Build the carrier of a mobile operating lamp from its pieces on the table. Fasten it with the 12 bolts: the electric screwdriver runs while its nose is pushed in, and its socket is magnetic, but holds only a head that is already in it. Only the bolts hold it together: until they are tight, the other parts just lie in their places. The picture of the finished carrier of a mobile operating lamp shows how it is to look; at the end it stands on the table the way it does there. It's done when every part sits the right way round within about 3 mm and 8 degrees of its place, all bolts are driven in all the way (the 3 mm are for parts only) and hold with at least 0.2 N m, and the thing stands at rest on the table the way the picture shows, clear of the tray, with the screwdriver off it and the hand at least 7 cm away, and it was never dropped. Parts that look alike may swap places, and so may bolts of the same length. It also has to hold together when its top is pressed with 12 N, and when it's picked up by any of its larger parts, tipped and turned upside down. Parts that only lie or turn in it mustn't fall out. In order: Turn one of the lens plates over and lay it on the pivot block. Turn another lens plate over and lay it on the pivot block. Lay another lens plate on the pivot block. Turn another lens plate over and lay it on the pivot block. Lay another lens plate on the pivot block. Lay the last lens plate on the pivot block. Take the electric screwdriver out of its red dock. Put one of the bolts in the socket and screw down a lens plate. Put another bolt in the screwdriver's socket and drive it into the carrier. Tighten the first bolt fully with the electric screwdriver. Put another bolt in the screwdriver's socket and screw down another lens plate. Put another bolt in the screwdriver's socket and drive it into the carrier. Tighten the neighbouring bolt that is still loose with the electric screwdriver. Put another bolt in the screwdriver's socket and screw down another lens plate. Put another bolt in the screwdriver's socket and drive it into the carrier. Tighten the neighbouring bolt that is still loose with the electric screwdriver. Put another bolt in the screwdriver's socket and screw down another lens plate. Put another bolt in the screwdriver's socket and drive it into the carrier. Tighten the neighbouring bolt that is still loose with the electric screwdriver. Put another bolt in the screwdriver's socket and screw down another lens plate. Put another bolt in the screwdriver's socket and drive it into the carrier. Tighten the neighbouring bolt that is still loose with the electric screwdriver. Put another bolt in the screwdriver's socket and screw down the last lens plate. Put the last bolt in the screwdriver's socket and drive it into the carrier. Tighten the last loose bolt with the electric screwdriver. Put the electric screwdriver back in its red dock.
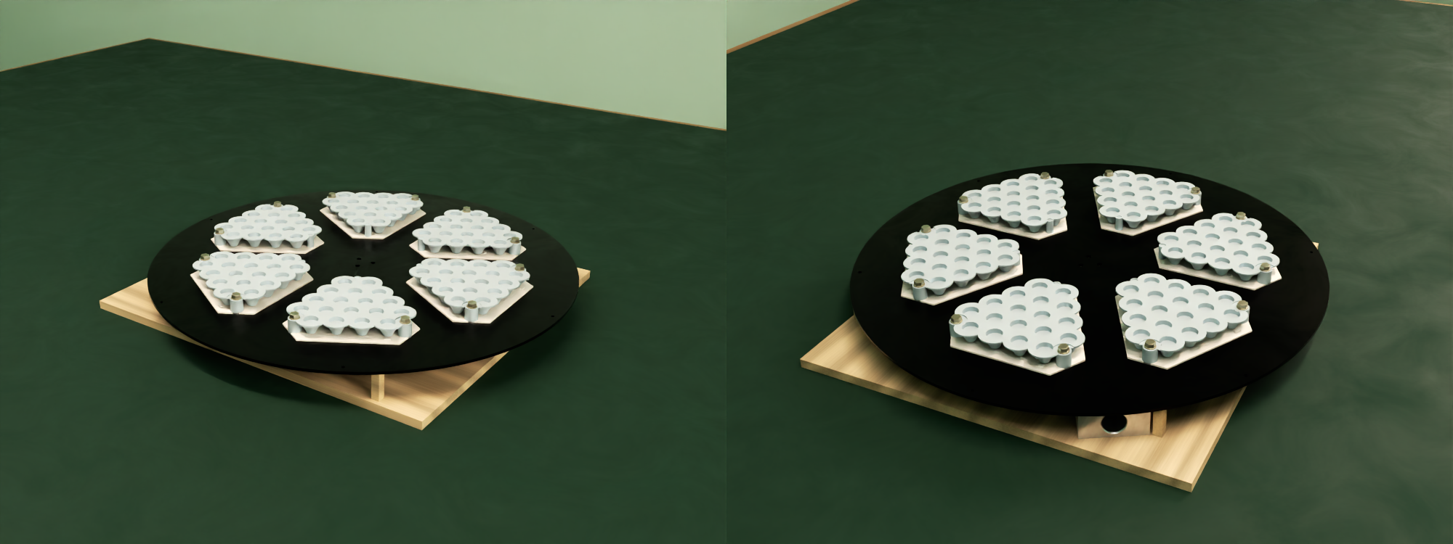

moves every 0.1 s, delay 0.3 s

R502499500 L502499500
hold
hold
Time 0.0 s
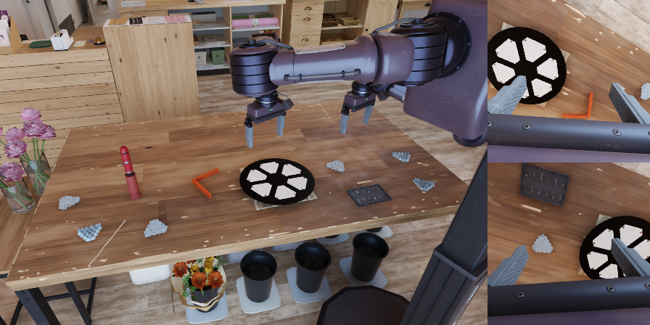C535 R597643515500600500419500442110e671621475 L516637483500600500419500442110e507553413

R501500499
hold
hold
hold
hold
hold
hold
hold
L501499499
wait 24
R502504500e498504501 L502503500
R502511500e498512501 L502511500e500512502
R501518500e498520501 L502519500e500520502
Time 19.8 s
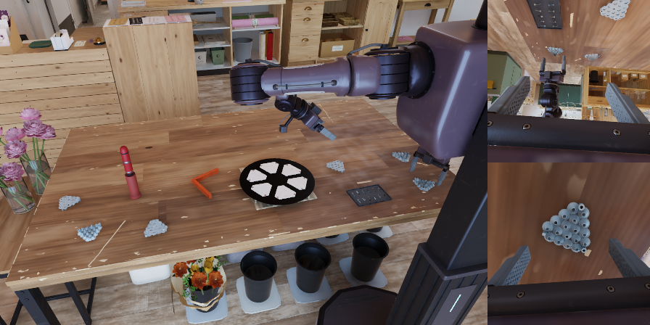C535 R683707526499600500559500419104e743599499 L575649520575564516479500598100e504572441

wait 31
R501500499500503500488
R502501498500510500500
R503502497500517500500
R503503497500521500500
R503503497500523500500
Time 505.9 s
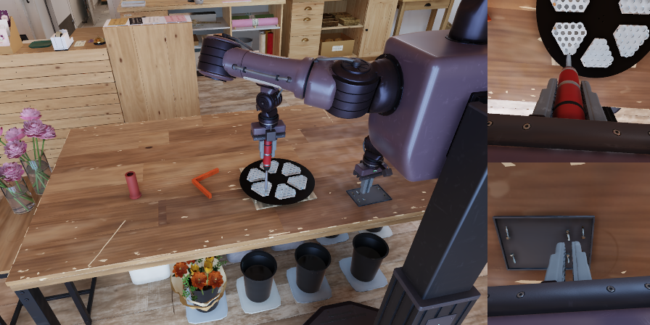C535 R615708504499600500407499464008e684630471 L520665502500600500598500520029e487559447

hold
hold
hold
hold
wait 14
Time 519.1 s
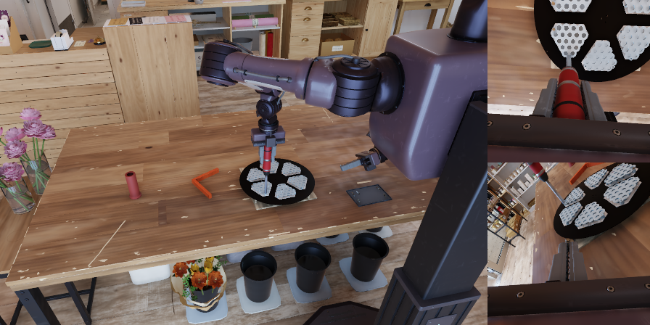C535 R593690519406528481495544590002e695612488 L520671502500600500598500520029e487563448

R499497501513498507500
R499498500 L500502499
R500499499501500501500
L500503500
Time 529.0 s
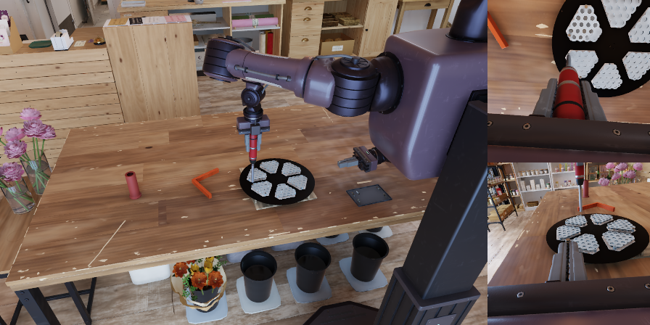C535 R591687520403513480480500598002e690614488 L507666515500600500598500520029e489561451

L501504499
L502502500
L502501499
hold
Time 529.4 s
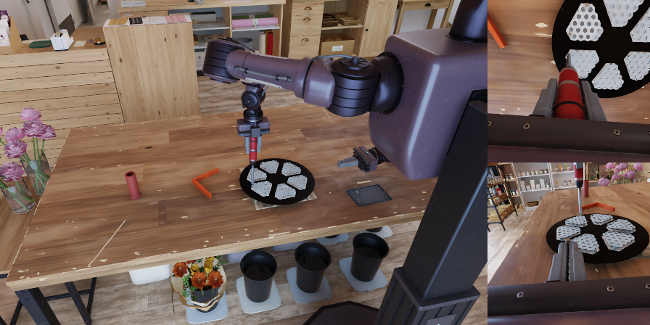C535 R591687520403513480480500598002e690614488 L507668514500600500598500520029e489562451

L501500498
L501501499
L501503498
L501504498
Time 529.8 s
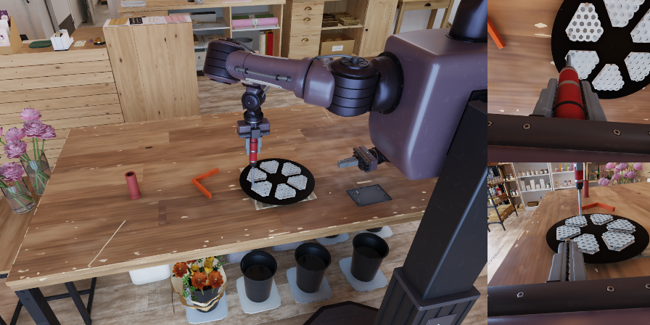C535 R591687520403513480480500598002e690614488 L507669514500600500598500520029e489563452

L501505498
L501505499
hold
hold
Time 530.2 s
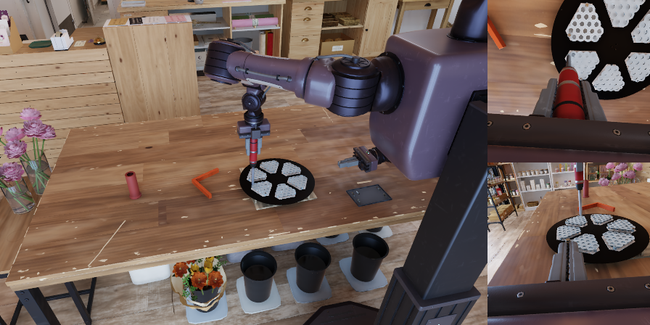C535 R591687520403513480480500598002e690614488 L507670514499600501598500520029e489563452

hold
L501503498
hold
hold
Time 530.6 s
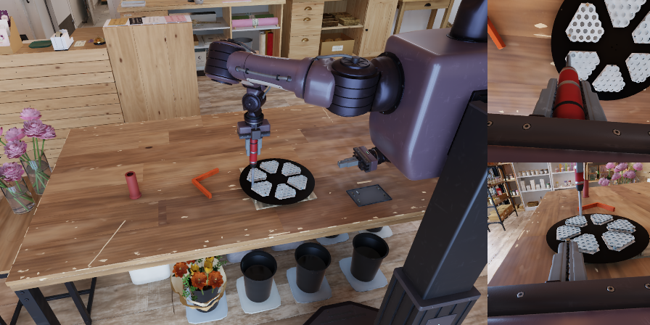C535 R591687520403513480480500598002e690614488 L507671515499600500598501520029e490563453

L501503498
hold
hold
hold
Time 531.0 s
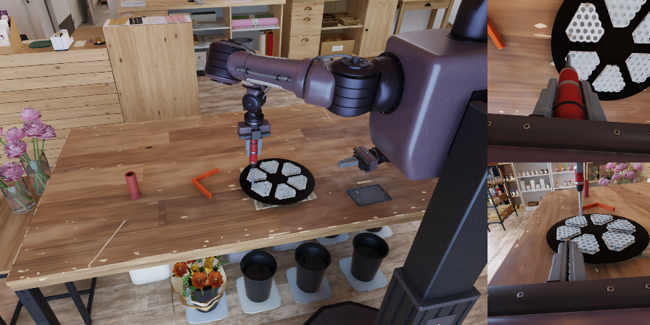C535 R591687520403513480480500598002e690614488 L507671515499600500598501520029e490564453

hold
hold
hold
hold
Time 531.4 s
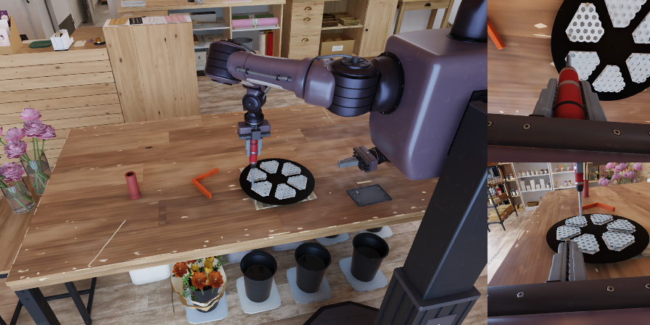C535 R591687520403513480480500598002e690614488 L508671515499600500598501520029e490564453

hold
hold
hold
hold
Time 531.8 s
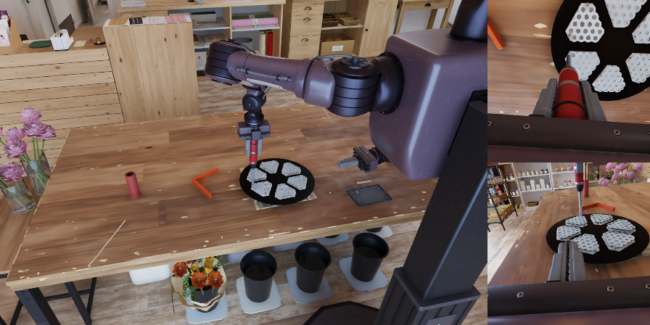C535 R591687520403513480480500598002e690614488 L508671515499600500598501520029e490564453

L501503498
hold
hold
L500502498
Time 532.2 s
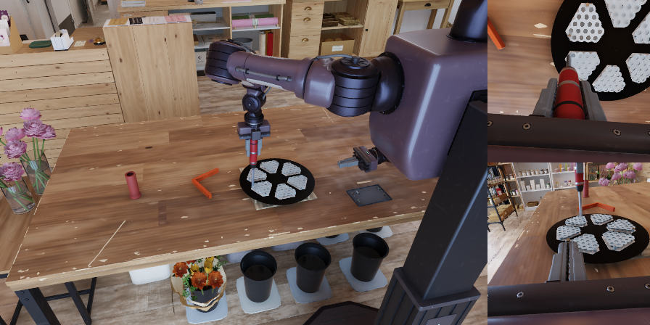C535 R591687520403513480480500598002e690614488 L508671515499600500598501520029e490564453

hold
L501503497
hold
hold
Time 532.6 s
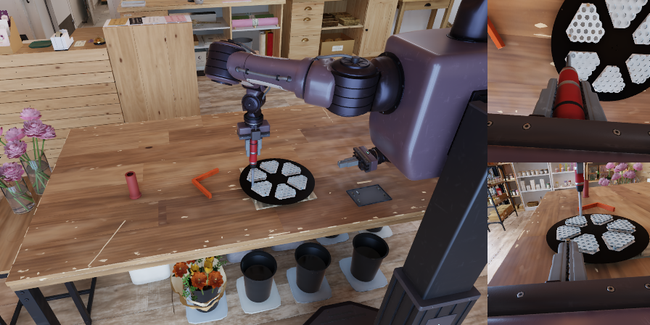C535 R591687520403513480480500598002e690614488 L507671515500600500598500522029e490564453

L500502498
hold
hold
hold
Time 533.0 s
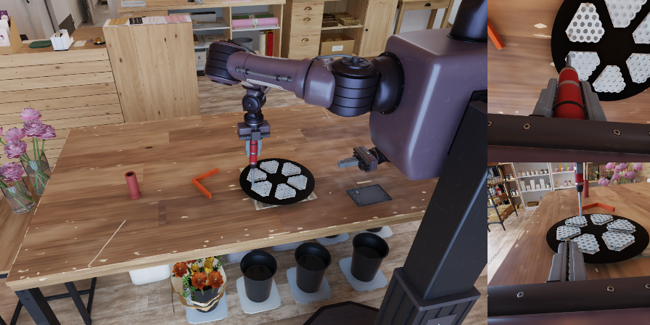C535 R591687520403513480480500598002e690614488 L507671514499600501598501521029e490564452

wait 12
L500501498500499500500
L500497498500496500500
L500496499499495500500
L500497499
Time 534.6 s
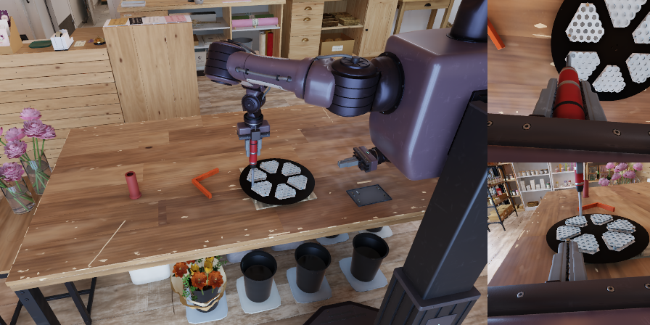C535 R591687520403513480480500598002e690614488 L507671514500600500598500520029e490564452

L501496498
L502494498500500500500
L502492498
L502493499
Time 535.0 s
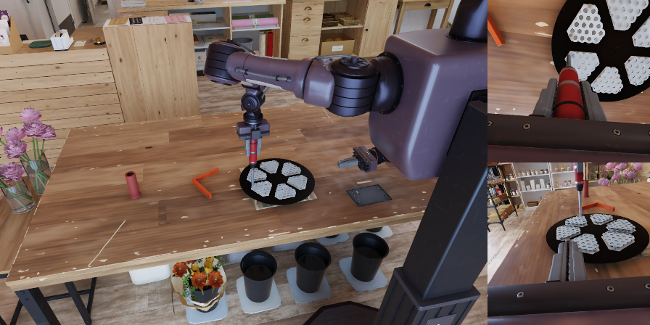C535 R591687520403513480480500598002e690614488 L507671515500600500597500525029e489564452

L501496499
hold
hold
hold
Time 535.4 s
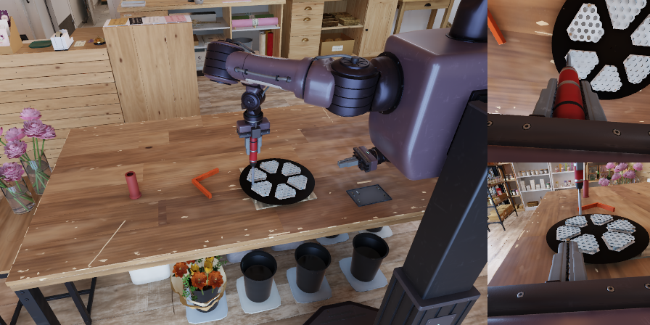C535 R591687520403513480480500598002e690614488 L507669514500600500597500525029e489563452

hold
hold
hold
hold
hold
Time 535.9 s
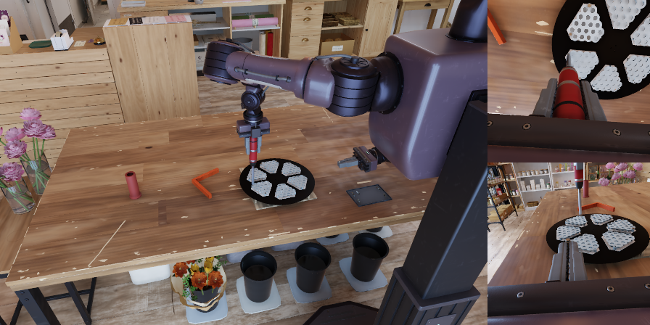C535 R591687520403513480480500598002e690614488 L507669514500600500597500525029e489563451

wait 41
L503492499
L505484499
L517480500
L533481502
L544483503500501500500
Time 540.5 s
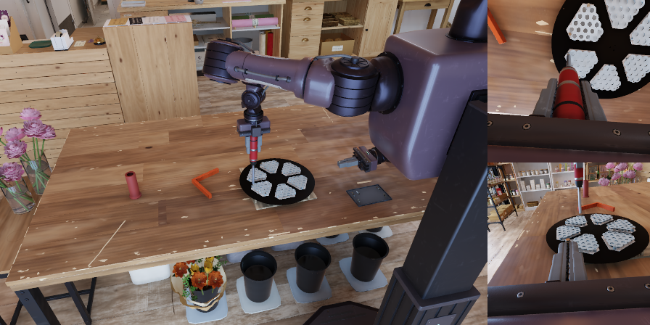C535 R591687520403513480480500598002e690614488 L508667514500600500597500525029e489563451

L546483504e513493521
Re498500501 L546483503500501500500
L547483501500501500500e517494522
L547484499500501500500
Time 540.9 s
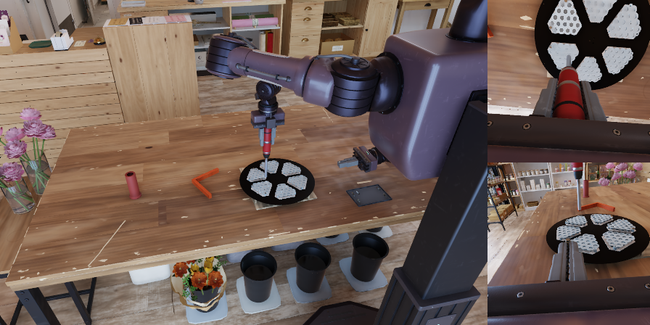C535 R591687520403513480480500598002e690614488 L522659516500600500597500524029e491560454

L548483502e523486525
L547486501500501500500e527485526
L544486502
L544487503e529488523
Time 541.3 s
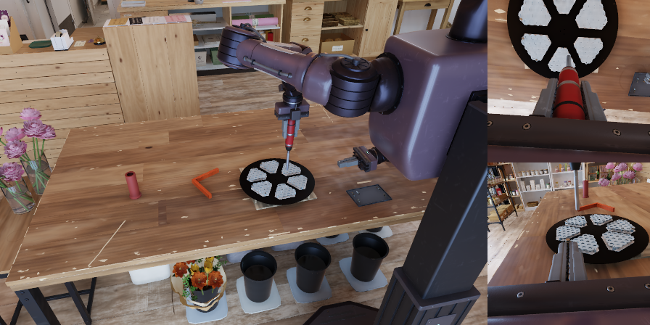C535 R591687520403513480480500598002e691614489 L540653517500600500597500523029e497557463

L546487504500501500500e534485523
L547487503
L547486501500501500500
L545486501500501499500e534490516
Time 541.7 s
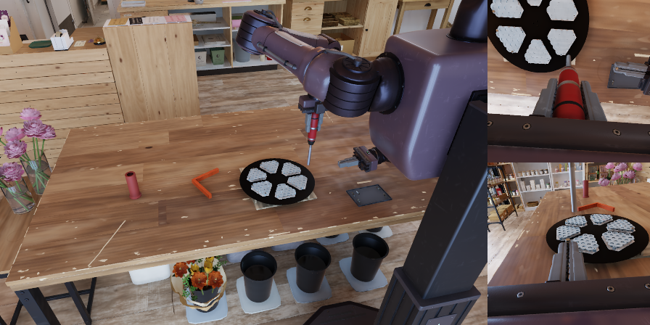C535 R591687520403513480480500598002e691614489 L563647519500600500598500522029e509551473

L540488500e535485513
L530492500
L519498500
L509501499
